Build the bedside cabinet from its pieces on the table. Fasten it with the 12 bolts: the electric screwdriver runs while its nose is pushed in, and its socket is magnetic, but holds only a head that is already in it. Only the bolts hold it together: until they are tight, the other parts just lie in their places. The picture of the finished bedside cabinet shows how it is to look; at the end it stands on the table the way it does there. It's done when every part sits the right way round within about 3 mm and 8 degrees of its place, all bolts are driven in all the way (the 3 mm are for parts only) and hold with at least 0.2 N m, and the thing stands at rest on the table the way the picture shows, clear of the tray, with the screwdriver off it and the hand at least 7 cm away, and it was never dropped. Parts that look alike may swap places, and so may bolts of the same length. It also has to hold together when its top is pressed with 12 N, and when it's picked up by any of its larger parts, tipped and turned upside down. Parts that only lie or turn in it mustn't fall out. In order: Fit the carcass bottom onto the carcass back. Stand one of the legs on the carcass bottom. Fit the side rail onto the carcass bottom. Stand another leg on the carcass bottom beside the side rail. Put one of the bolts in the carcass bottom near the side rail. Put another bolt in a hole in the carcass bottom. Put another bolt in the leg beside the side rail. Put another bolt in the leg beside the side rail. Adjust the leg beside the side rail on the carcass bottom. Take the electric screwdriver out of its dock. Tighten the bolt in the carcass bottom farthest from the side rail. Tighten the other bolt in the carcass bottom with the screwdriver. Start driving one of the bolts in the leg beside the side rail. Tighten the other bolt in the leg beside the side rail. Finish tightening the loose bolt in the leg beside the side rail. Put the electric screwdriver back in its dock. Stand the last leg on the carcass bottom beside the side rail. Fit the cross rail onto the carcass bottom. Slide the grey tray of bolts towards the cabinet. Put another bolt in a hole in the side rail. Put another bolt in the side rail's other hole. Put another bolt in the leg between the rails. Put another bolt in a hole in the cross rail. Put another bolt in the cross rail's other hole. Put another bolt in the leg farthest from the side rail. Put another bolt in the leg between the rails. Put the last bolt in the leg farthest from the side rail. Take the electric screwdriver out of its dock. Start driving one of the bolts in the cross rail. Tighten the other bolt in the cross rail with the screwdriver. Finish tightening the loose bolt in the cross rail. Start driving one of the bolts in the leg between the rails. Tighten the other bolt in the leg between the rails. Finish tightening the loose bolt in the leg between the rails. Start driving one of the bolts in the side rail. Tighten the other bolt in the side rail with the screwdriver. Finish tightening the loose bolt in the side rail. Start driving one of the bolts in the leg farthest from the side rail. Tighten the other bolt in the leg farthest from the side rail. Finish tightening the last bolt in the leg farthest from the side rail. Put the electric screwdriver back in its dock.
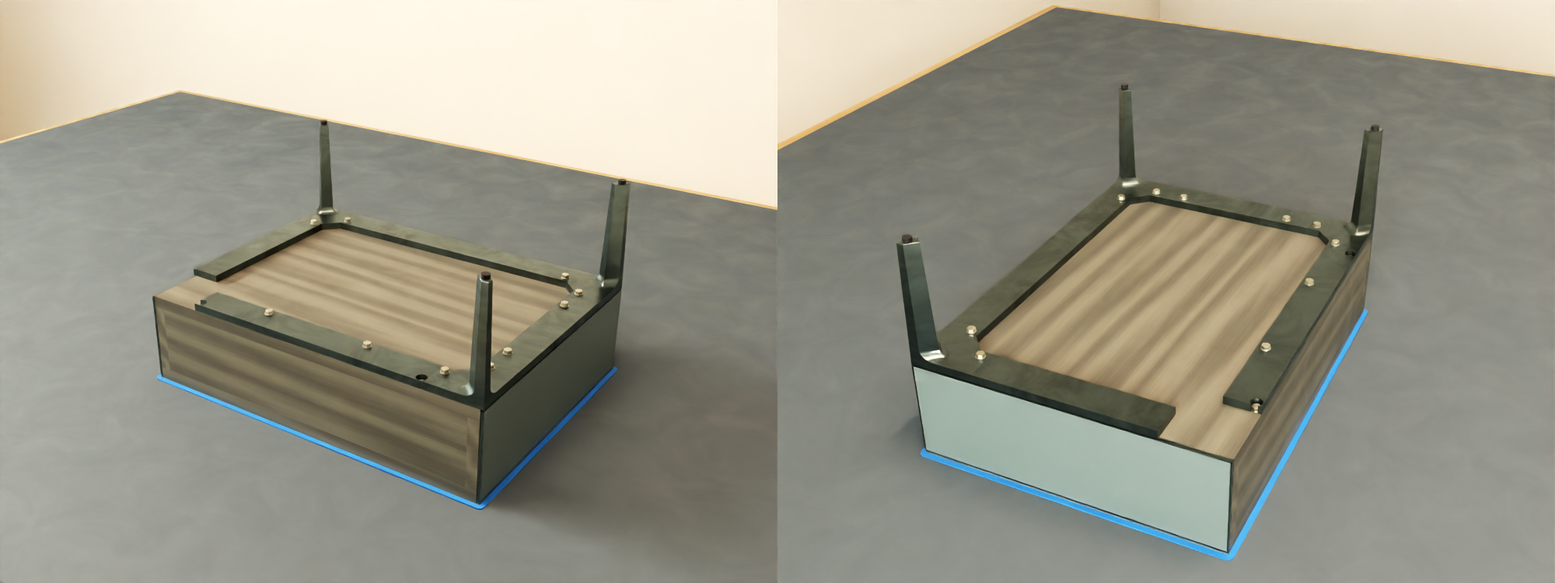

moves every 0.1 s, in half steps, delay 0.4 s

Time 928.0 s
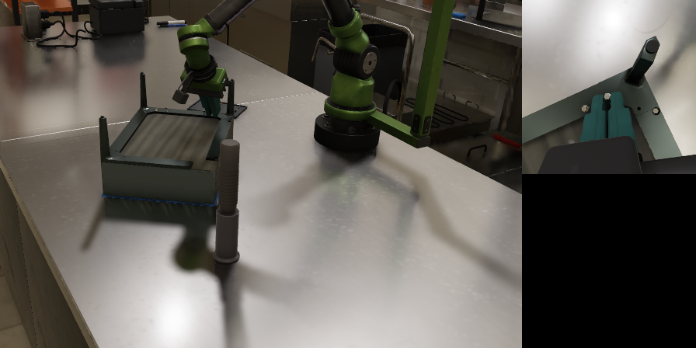C526 R480629587517587547594499467006e530535582

hold
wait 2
R500500500500500500514
R500500500500500500506
hold
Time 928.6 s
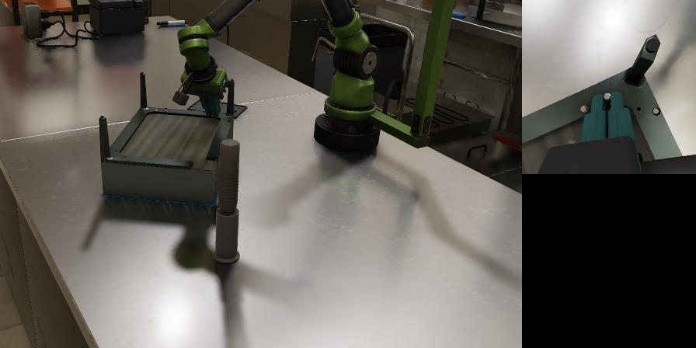C526 R480630587517587547594499467006e530536582

hold
hold
hold
hold
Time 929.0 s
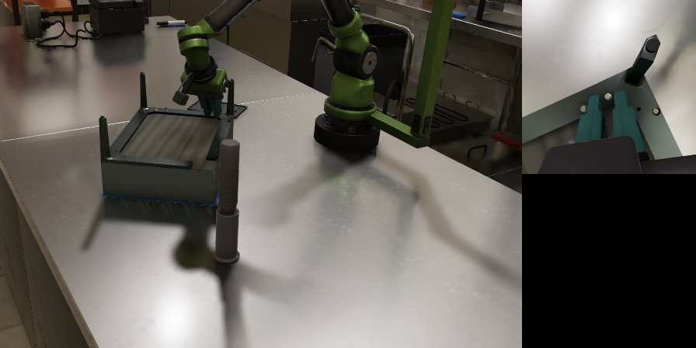C526 R480630587517587547594499467019e530536582

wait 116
R500498500
R500492500
R496482501
R491470507496498501500
R483458516489498504500
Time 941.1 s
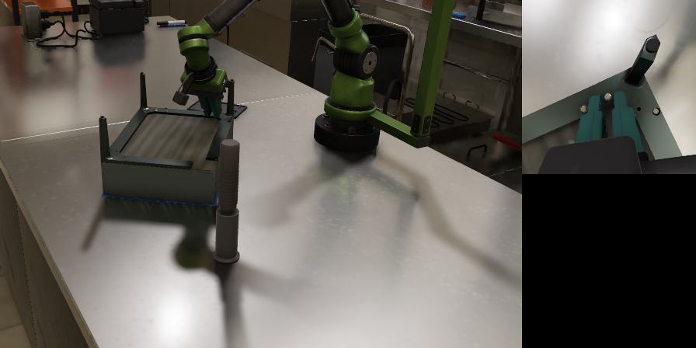C526 R480630587517587547594499467012e530536582

R475452528483496507500
R465452541478496511500
R463462555473496514500
R467474566469498515503
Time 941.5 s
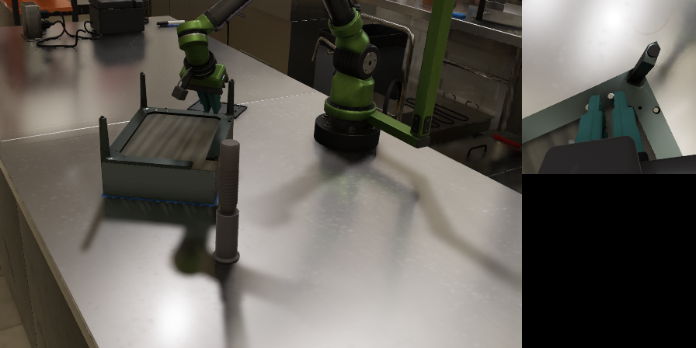C526 R479626587516587546595499467012e531534583

R478492573471502518500
R487510579472508520500
R499526581472510520500
R509536582475512518496
